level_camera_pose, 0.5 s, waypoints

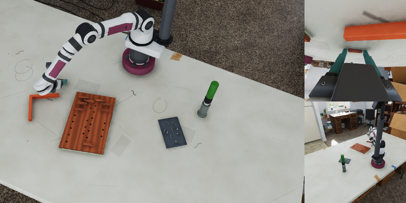R -319 1240 958, 5 71 70, -100 0 8, 53. Camera 1255, 9 82 57, 99 -11 0
R420810490505571570400500508053

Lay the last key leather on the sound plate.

R420806490504587549400499510058
